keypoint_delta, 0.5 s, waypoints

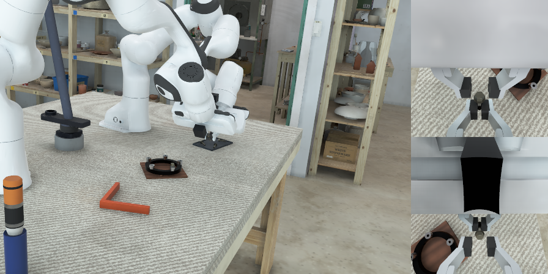R 41 386 1327, 23 77 60, 93 0 -36, 20. L 52 406 1355, -23 76 -60, -93 0 36, 5. Camera 528, 3 29 96, 100 -9 0

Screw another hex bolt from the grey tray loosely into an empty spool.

R502504504500500501500500501 L500500500496500501504500498
